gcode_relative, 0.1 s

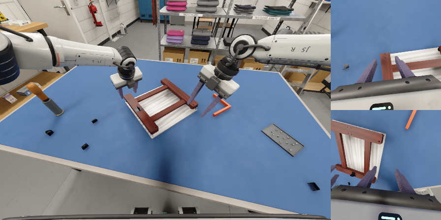R 492 -137 149, -1 32 -95, -74 -64 -21, 68. L 654 202 93, 33 24 -91, 59 -81 0, 68. Base. Camera 148 0 524, 66 0 -75, -1 -100 0

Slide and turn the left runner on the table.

T1 G91 G1 X9.1 Y-1.0 Z-2.3 A-1.4 B-1.4 C6.0 S67.9
T2 G91 G1 X0.4 Y0.2 Z-2.6 A-0.1 B-0.2 C0.0 S67.5
